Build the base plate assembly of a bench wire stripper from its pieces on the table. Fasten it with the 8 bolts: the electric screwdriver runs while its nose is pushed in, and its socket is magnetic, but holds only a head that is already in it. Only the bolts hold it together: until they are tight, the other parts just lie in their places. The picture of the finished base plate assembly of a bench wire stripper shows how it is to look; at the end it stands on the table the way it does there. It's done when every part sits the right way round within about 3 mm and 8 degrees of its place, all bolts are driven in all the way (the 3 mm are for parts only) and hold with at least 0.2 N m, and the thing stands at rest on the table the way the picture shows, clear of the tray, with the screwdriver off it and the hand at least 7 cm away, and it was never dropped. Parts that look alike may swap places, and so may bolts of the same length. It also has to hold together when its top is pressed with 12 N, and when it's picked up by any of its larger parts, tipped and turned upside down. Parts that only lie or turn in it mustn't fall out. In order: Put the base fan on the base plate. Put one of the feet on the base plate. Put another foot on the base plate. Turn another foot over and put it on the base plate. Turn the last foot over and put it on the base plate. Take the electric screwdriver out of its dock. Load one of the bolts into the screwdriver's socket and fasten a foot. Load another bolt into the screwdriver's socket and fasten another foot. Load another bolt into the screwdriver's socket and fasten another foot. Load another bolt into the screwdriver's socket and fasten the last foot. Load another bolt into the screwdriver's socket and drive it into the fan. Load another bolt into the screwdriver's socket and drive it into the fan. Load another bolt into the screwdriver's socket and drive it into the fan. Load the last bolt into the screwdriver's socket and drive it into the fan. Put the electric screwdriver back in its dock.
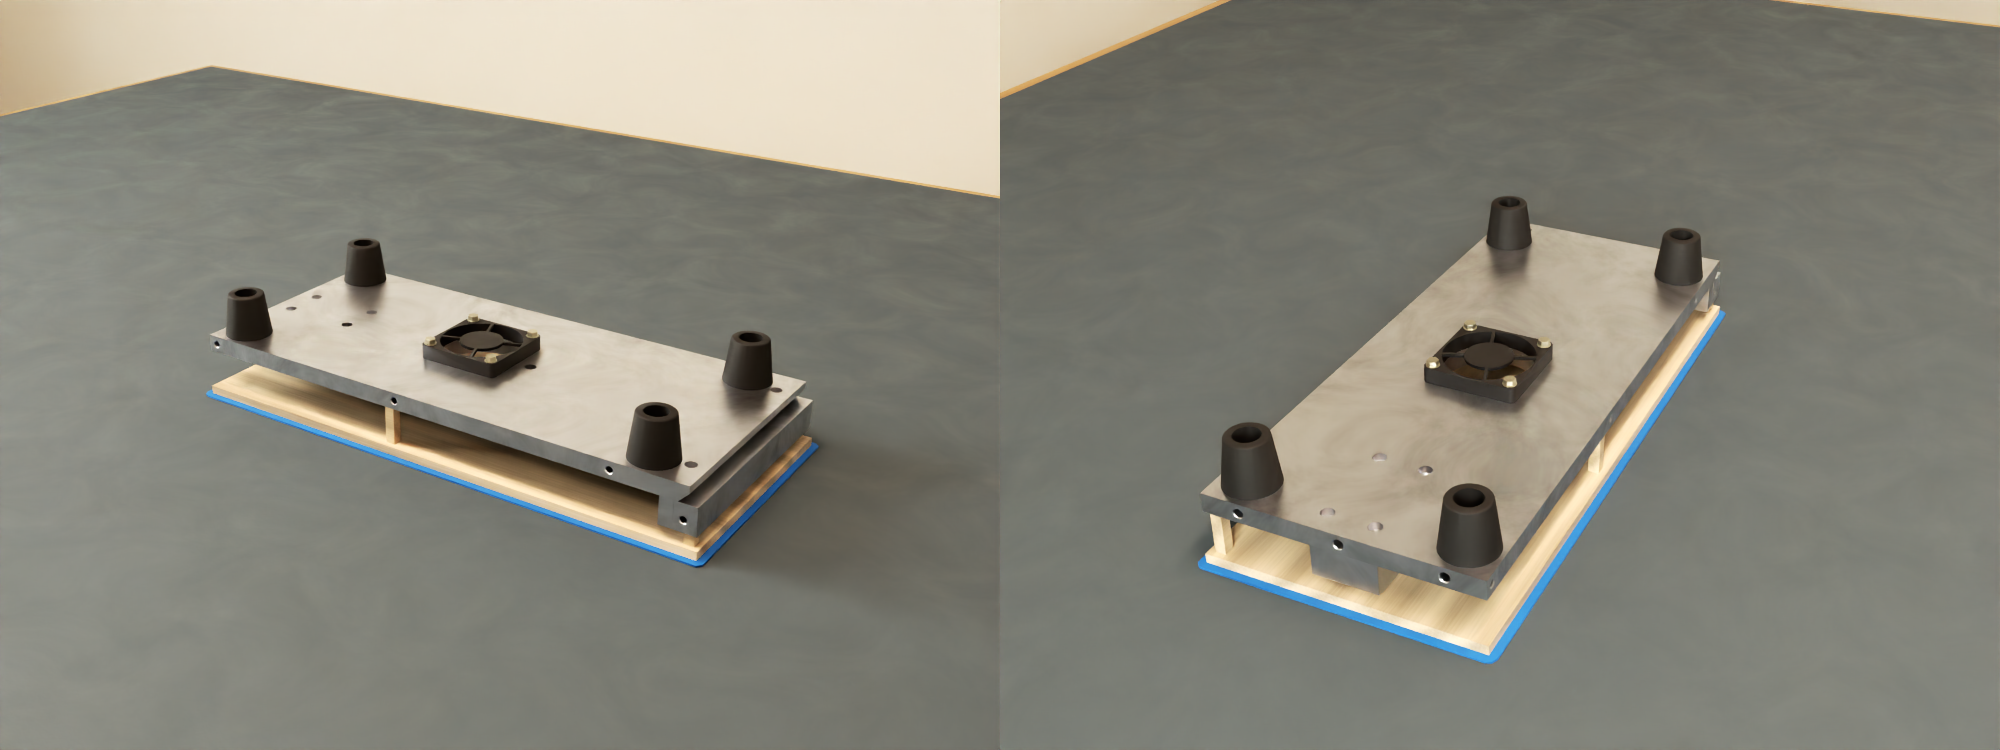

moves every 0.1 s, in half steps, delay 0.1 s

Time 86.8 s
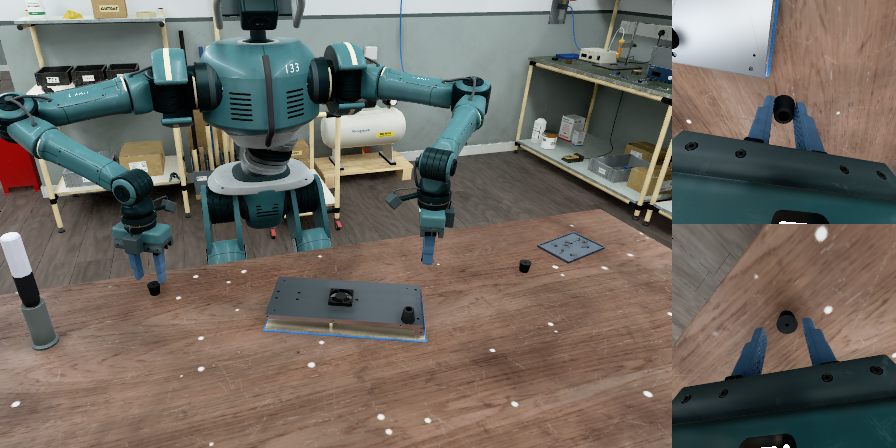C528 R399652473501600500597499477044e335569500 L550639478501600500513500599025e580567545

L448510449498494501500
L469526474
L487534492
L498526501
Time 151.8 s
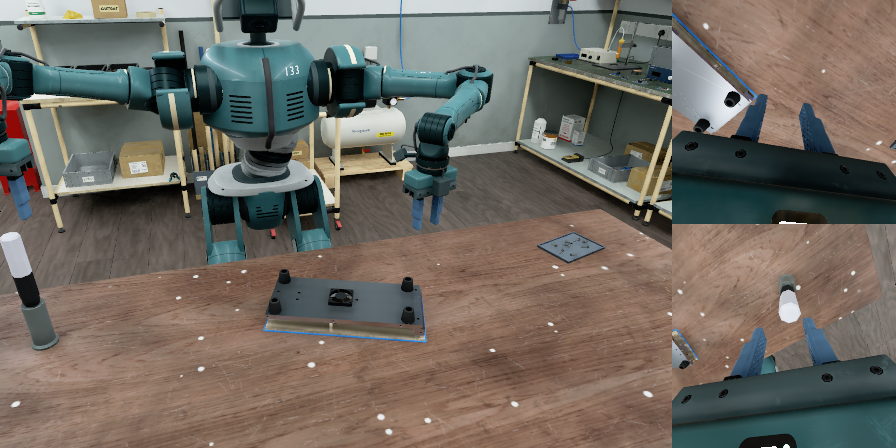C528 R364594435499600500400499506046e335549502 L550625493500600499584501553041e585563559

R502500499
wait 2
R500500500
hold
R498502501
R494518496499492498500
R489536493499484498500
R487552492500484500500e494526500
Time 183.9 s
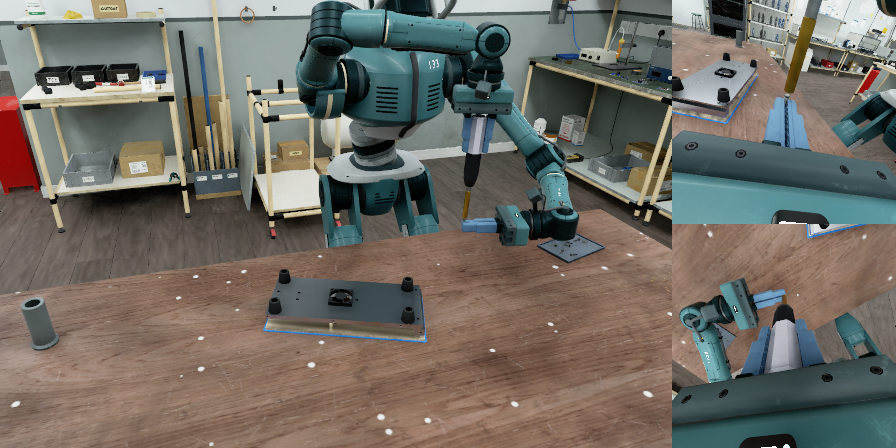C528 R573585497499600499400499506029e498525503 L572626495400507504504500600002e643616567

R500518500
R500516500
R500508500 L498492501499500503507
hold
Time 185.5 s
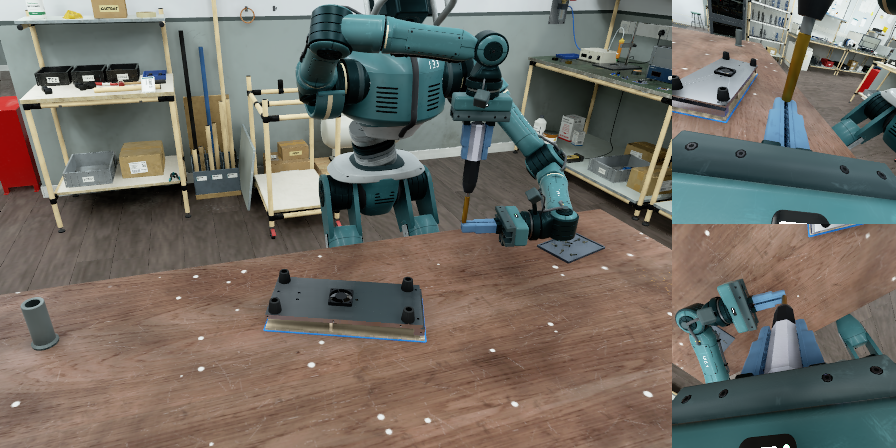C528 R573588497499600499400499506029e498526502 L572627495400507505504500600003e642616567

Re498536480
hold
hold
hold
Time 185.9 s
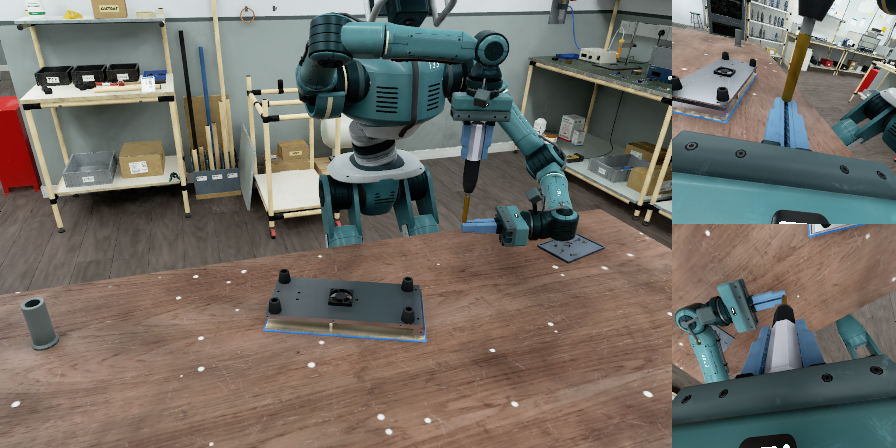C528 R573588497499600499400499506029e498530500 L572627496400507505505500600003e642615566

hold
hold
hold
hold
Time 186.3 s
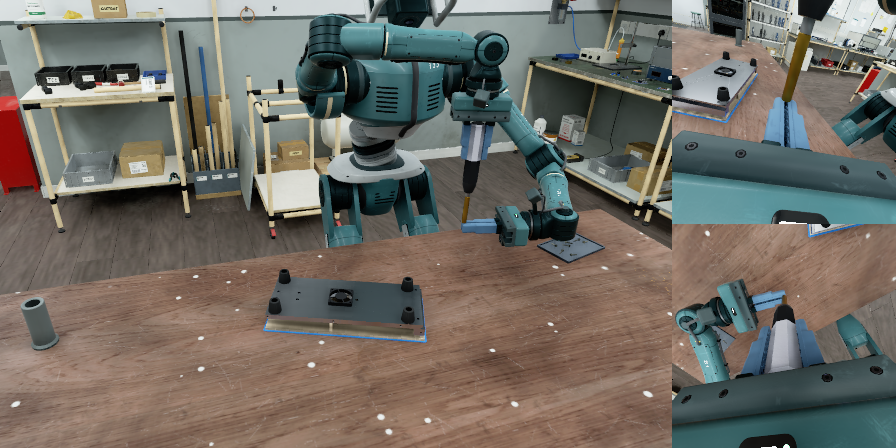C528 R573588497499600499400499506029e498530499 L572627495400507504504500600003e642615567

hold
R500506500
R501502502
R501496502 L500496500499500503514
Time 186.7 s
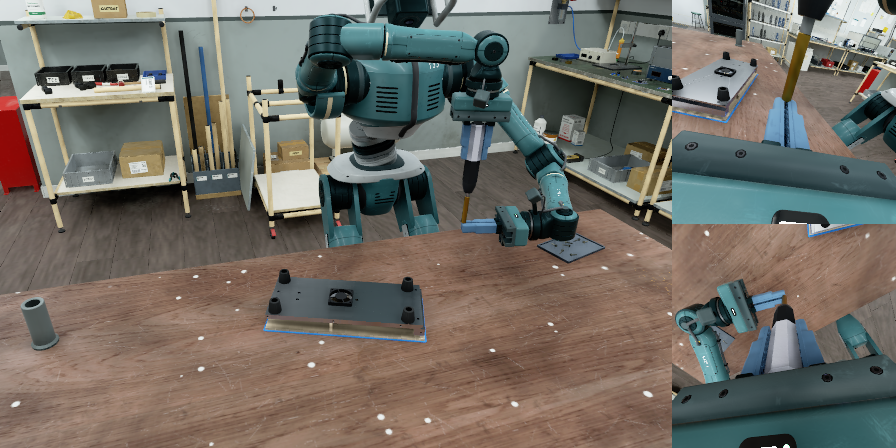C528 R573588497499600500400499506029e498530499 L572627495400507504504500600003e642615567

R500496500 L500498500499500503511
hold
hold
hold
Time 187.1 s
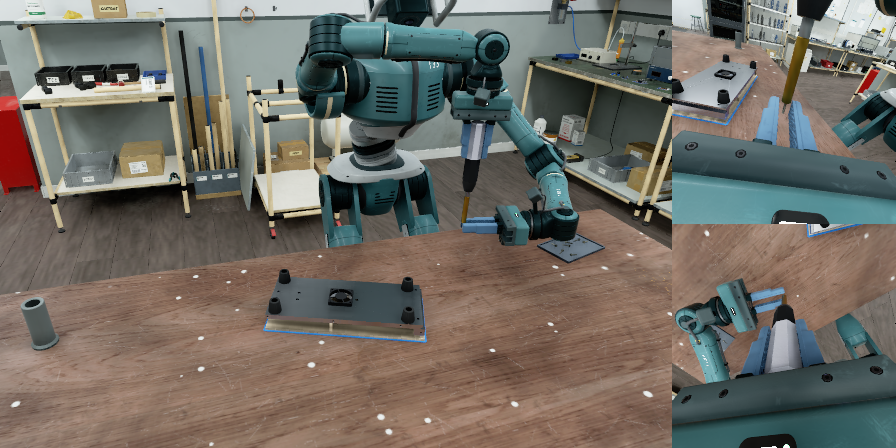C528 R573587497499600500400499506029e498530500 L572626495400506505505501600014e642616566

R489498493 L519502500
R477502480 L544498499502500499497
R462506466 L559500500507498496500
R450510455 L559504506514498491500
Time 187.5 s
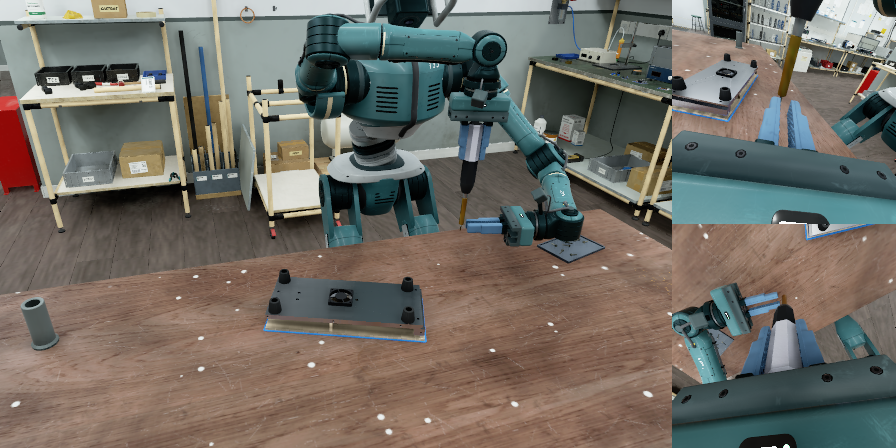C528 R572588496499600499400499506029e496530499 L575626495400506505505500600011e643615567

R440510450 L552508511527496485500
R437510449 L544508513542492480500
R435508447 L544510520555488474500
R435508447 L548512527566486469503
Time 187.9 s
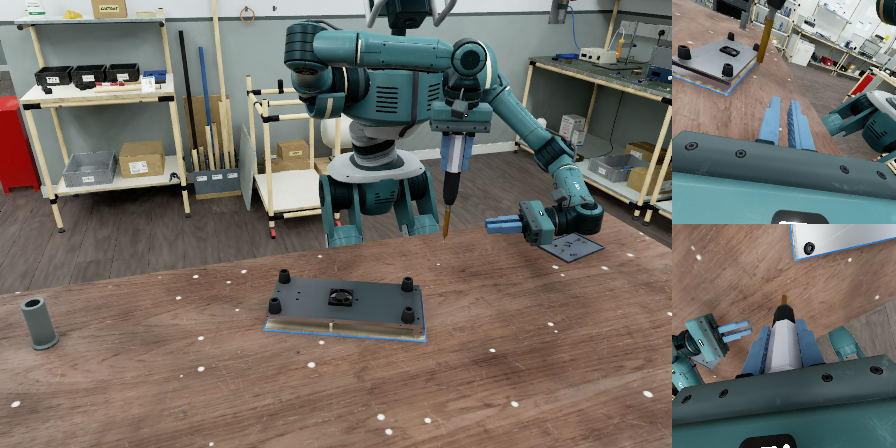C528 R559590485499600500400499506029e485533497 L587628497401515503500481598011e650610570

R437508449 L554514531571482465500
R437510449 L558514532572474462497
R448514456 L559516534572468462500
R461520464 L560516537572466462500
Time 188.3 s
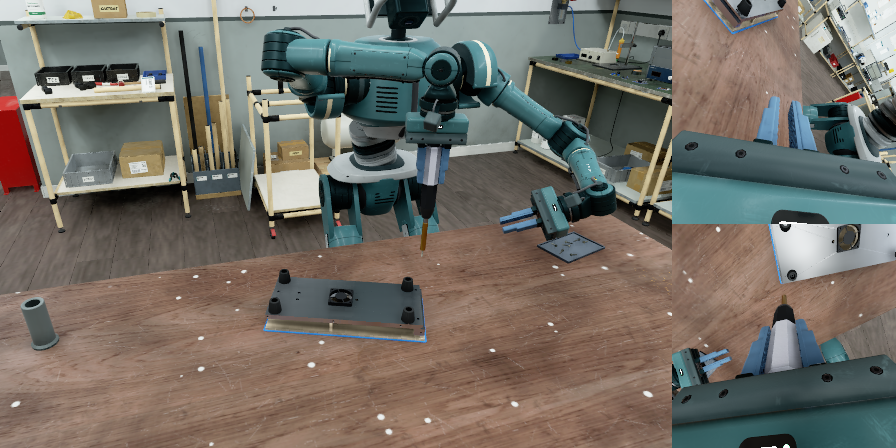C528 R546593474499600500400499506029e474537497 L599631503407538502477439576011e660601576

R478528478 L562516537568462464500
R491532490e493508498 L566512536564454465500
R497524499 L565512534562450463500
L563512532561448462503
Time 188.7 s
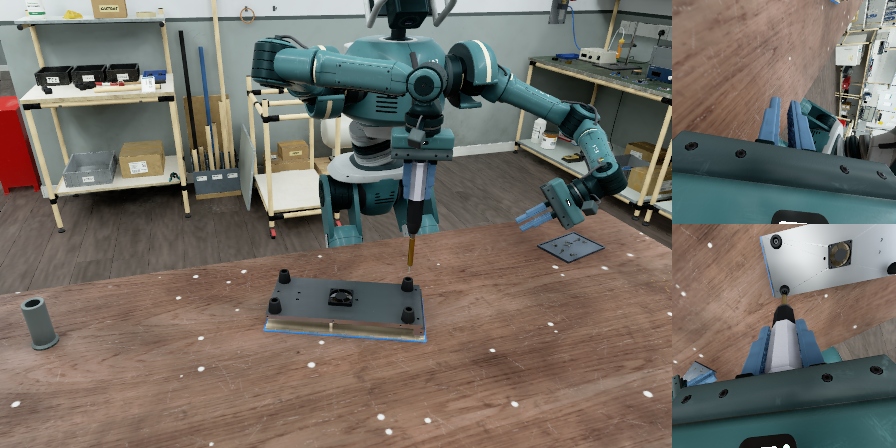C528 R540599468499600500400499506029e471540496 L612635510420560502443423528011e667590584

L559516534557444463500
L562516535554438464497
L563516534547436464500
L563514532545436464500
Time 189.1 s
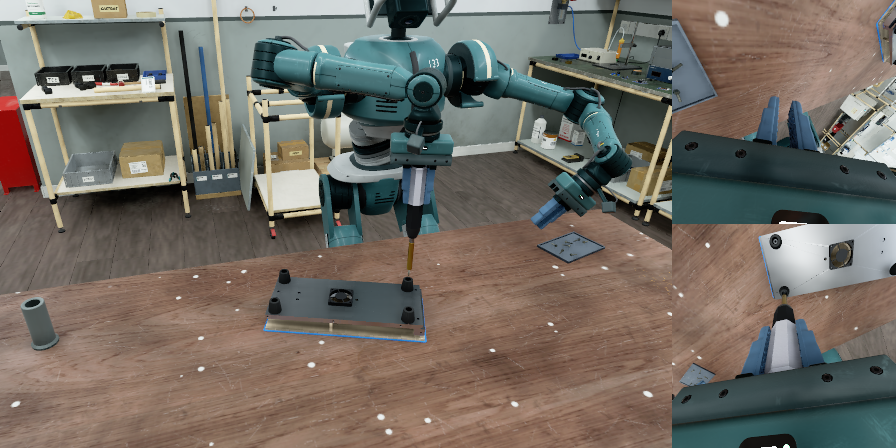C528 R540600468499600500400499506029e471540496 L626638518438578502425441469013e671582591

L565514532542430466500
L567512531535426466500
L567512531528424464500
L565512532526424464500
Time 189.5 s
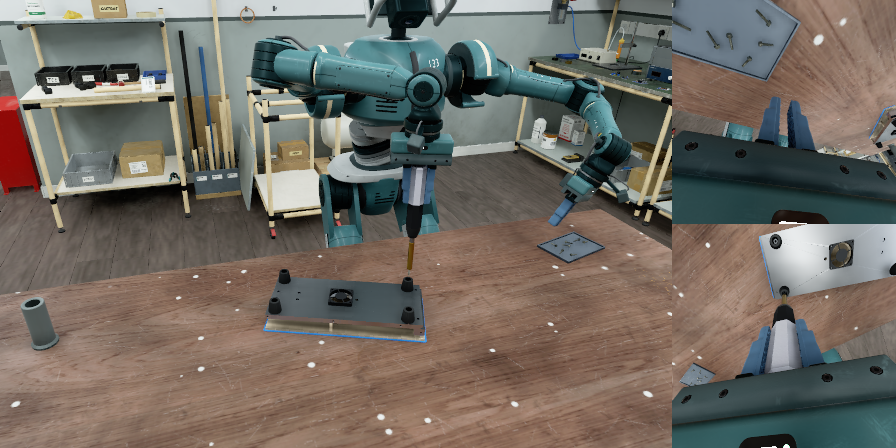C528 R540600468499600500400499506029e471540496 L638641524456590501438471427011e673576598

L562510530521426468503
L560508529515426468500
L552506525510434472500
L543510522509442476497
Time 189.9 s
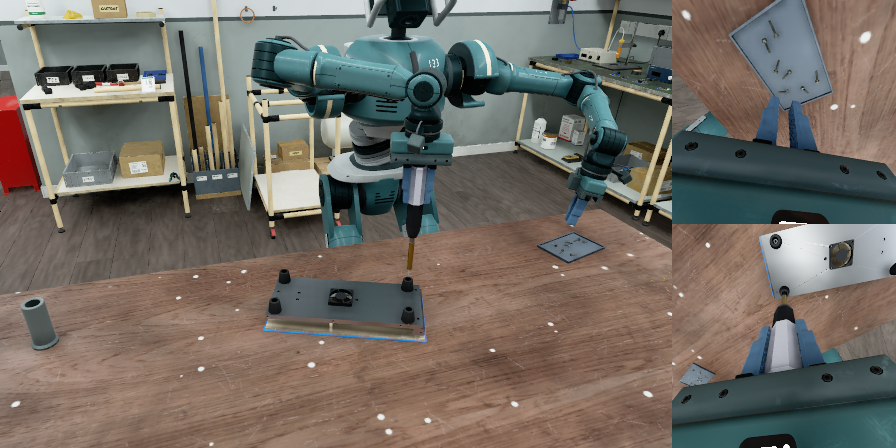C528 R540600468499600500400499506029e471540496 L652643532480598500483497401014e673573605

L533524517507454481500
L525540513504466486500
L516548510501478491500
L506550506500486494500
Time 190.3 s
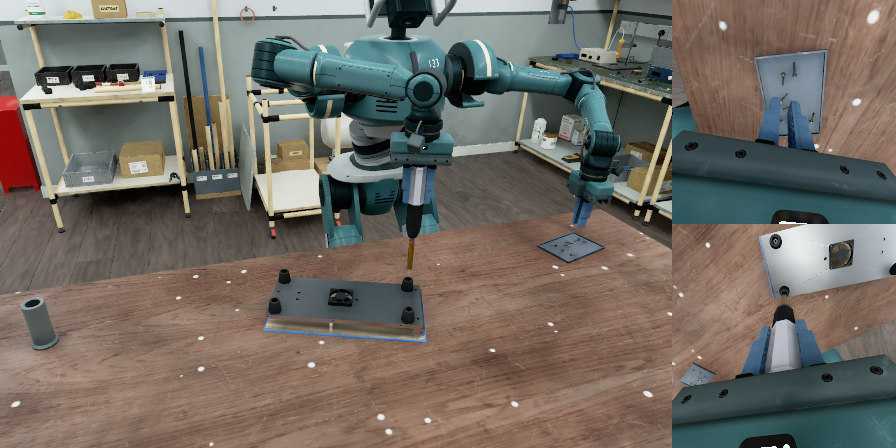C528 R540600468499600500400499506029e471540496 L660647537497600501524502403011e673573607

L499536503501492496500
L498516501499498498503
hold
L501498502500500500500
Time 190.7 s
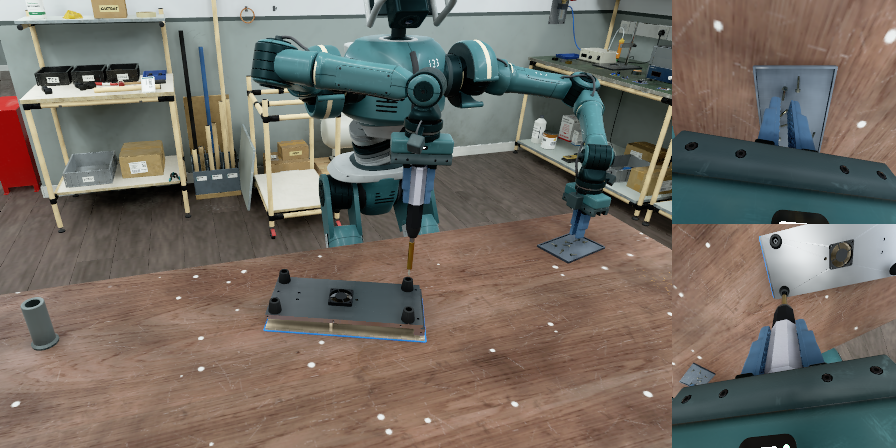C528 R540600468499600500400499506029e471540496 L661655537500600501531501405011e673575606

L500498500500500500497
hold
hold
hold
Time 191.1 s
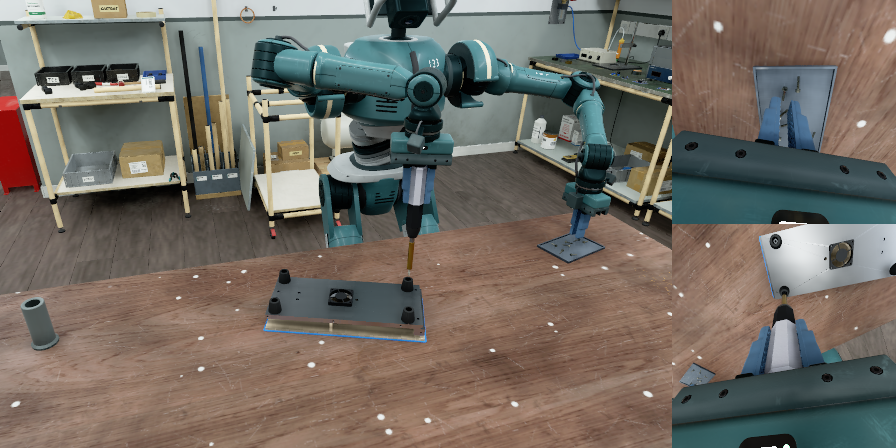C528 R540600468499600500400499506029e471540496 L661655537500600501531501405011e673575606

hold
hold
L500500500500500500503
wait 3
L500500500500500500503
L500500500500500500503
L500500500500500500497
hold
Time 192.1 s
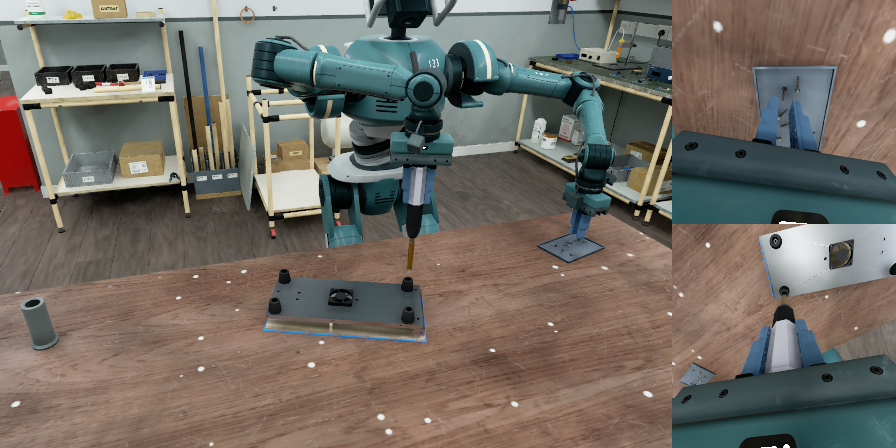C528 R540600468499600500400499506029e471540496 L661655537500600501531501405015e673575606

hold
R498500501
R498506501
R498512501
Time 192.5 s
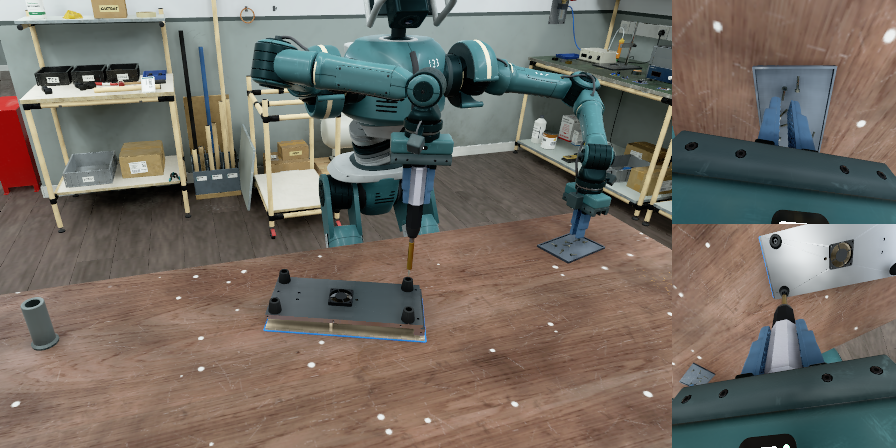C528 R540600468499600500400499506029e471540496 L661655537500600501531501405011e673575606

R500516500
R500516500 L501500502500500500503
R500514500
R500510500 L498500501500500500497
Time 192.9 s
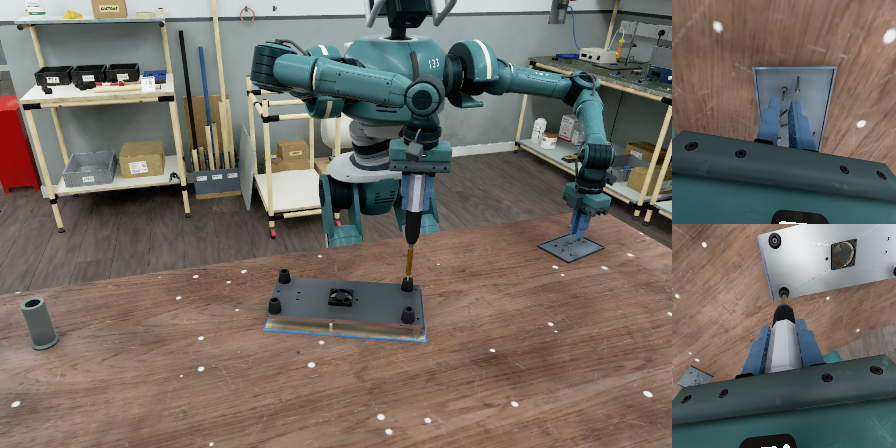C528 R540604468499600500400499506029e470542496 L661655538500600501531501405014e673575606

R500510500
R500510500 L500500500
R500508500
R500508500
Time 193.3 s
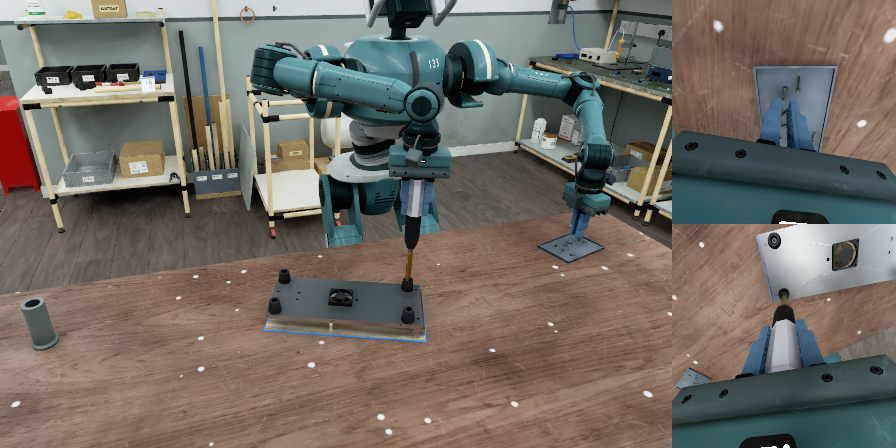C528 R540606468499600500400499506029e470543495 L661655537500600501530501405009e673575606

R500510500
hold
R501506502
hold
